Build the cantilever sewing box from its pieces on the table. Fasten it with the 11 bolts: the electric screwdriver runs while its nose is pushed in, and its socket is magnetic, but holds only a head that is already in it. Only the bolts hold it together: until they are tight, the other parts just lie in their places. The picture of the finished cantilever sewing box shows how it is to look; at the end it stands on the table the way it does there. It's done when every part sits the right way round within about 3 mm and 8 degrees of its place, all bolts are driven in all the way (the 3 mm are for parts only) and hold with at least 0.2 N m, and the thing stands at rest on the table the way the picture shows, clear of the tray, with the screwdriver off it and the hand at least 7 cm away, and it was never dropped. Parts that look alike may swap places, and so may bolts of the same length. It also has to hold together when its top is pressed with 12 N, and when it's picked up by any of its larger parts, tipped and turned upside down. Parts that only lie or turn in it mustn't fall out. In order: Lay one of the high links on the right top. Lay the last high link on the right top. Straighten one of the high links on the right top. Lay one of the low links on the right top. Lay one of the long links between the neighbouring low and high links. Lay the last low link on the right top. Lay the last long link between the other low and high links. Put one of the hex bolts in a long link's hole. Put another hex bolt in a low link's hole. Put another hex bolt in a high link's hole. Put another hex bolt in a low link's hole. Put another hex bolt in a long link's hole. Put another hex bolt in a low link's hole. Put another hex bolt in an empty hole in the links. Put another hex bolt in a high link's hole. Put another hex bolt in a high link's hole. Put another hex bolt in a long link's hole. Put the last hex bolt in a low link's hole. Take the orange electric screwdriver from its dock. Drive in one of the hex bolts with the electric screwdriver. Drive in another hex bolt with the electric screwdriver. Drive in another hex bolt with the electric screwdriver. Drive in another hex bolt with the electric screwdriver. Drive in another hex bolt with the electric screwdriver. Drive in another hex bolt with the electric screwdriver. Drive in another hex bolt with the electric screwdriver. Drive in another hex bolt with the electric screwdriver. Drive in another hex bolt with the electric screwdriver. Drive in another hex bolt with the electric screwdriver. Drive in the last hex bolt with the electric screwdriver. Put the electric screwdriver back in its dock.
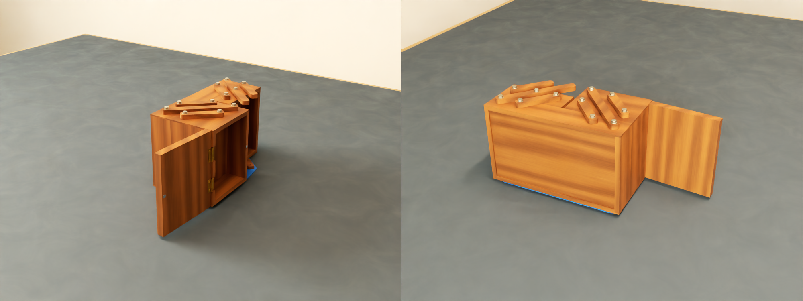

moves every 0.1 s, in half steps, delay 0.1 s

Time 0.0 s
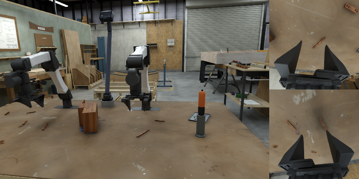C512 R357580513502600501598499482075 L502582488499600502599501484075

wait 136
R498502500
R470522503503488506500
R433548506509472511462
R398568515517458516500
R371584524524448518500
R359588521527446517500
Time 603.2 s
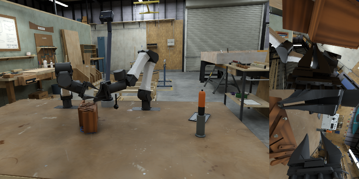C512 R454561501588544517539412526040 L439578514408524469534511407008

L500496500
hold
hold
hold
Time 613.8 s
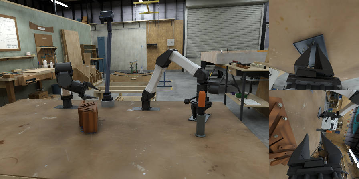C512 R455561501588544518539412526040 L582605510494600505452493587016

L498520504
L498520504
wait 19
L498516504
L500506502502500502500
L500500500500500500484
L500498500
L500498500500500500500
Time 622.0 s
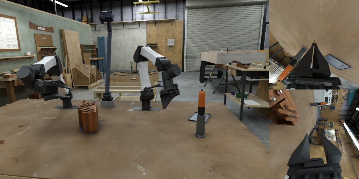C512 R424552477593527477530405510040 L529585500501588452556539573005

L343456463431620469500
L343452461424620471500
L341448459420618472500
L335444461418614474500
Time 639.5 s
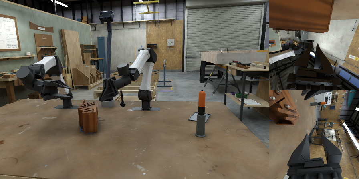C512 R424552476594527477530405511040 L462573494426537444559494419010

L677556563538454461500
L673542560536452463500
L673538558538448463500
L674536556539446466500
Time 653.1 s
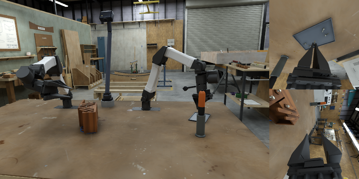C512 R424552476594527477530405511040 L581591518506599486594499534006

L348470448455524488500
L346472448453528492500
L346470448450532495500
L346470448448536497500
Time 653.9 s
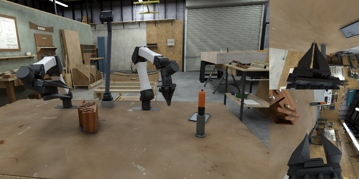C512 R424552476594527477530405511040 L537583507499584446600499496006

L335458442444554519500
L333456442444556521500
L331454442445558525500
L329452442445558529500
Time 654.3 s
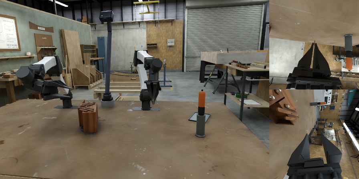C512 R424552476594527477530405511040 L517579501480571433596501471006

L326454446451558532500
L326456448455556534500
L326454452459556534500
L324452453461554534500
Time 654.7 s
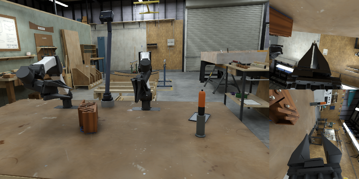C512 R424552476594527477530405511040 L494574495453553430584502445006

L323442455463552535500
L321430455460552536500
L323432457465550535500
L327438456469546535500
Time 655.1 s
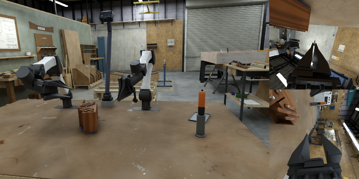C512 R424552476594527477530405511040 L471571491430538439567504426006

L329444458471544531500
L337452461475540530500
L353468464477534526500
L374484470482528522500
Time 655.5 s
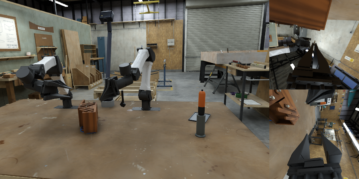C512 R424552476594527477530405511040 L448569486416526452550504414006

L407510481491520515500
L436530496497516510500
L462532502501510506500
L478524504
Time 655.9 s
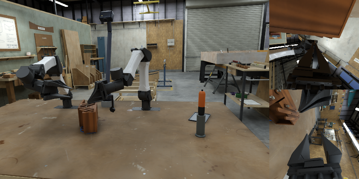C512 R424552476594527477530405511040 L436574484411521460541504409006

L486518505502504504500
L491514507502504504500
L493516509
hold
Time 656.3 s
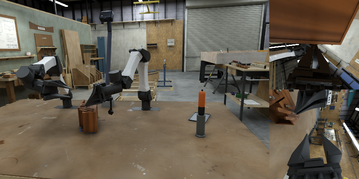C512 R424552476594527477530405511040 L435575484410520460541503409006

hold
hold
hold
hold
hold
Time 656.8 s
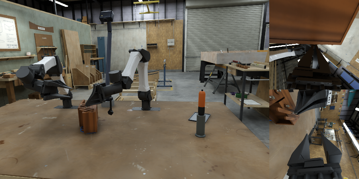C512 R424552476594527477530405511040 L435575484410519461541504409006

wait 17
L495516510
L498506504506500503500
L498496500
L498494500504498502500
hold
L498494500
L498498500504500502500
L498508500506500501500
L498518500508500499500
L498522500
L498526500506500497500
L500526496504496496500
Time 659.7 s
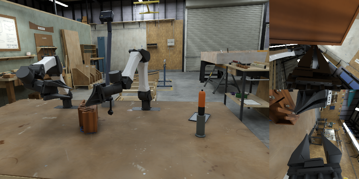C512 R424552476594527477530405511040 L435576483410520460541505409006

L501520494
L498516500504500498500
L495514508504506500500
L493514509
L495514508
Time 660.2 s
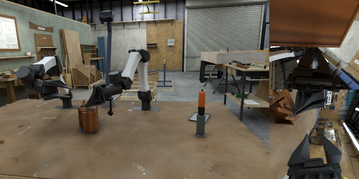C512 R424552476594527477530405511040 L435577484410520461541505409006

L498516498504500498500
L503516490502494498500
L503516488502492496500
L503516490502494498500
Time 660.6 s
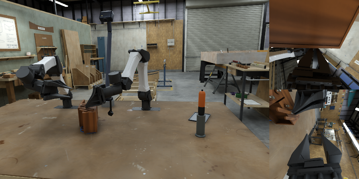C512 R424552476594527477530405511040 L435577483411521460541505409006

L498512500504500498500
L495512508504506500500
L497516506506504499500
L500520502506502497500
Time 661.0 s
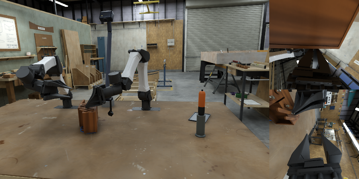C512 R424552476594527477530405511040 L435577483411521460541505409006

L500522502506500497500
hold
hold
hold
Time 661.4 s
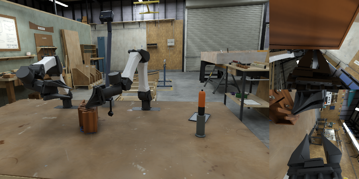C512 R424552476594527477530405511040 L435578483411521461541506409006

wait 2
L500510500504500498500
L500500498500500500514
L498496496498500500508
hold
L498496498
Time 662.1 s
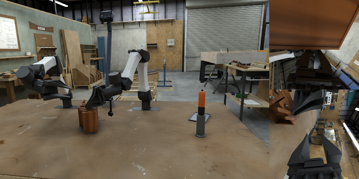C512 R424552476594527477530405511040 L435578483411521461541505409014

hold
hold
hold
hold
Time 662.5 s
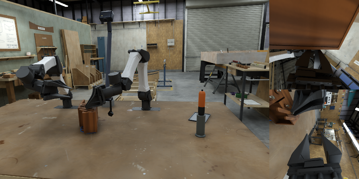C512 R424552476594527477530405511040 L435578483411521461541505409014

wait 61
L500496498
L500486498496500502500
L502472498494500503500
L502462498491500505500
L502456500
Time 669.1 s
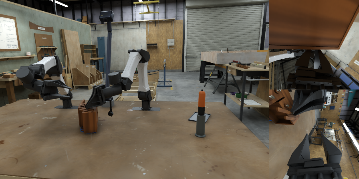C512 R424552476594527477530405511040 L435578483411521460541505409014

L504456502492500501500
R500504496 L509462507494502495500
L535482511501496488500
L569502512506488478500
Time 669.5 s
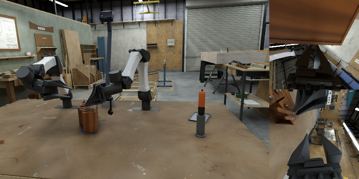C512 R424552476594527477530405511040 L436574484410520460541504409014

L605510520509480473500
L636518529509472469505
L661532545511468463500
L669546558516468457500
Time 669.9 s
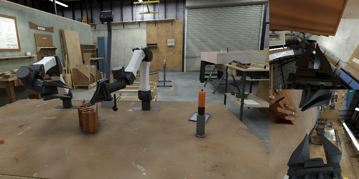C512 R424552476594527477530405511040 L450572486417528452550501414014

L675556562518468454500
L677566565523466450505
L676572569525466448497
L674576572529466446500
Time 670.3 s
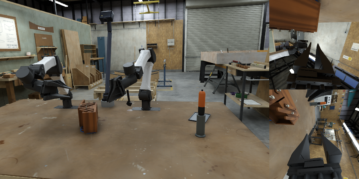C512 R424552476594527477530405511040 L469573491429539441562495422018

L670560568529466446500
L667542562527466448500
L665532560529468448500
L663522559529468448500
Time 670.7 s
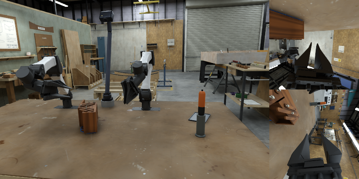C512 R424552476594527477530405511040 L494580498453560435575487435016

L664516555533468451500
L661516557536470453500
L659522559542470456500
L655524561546472460500
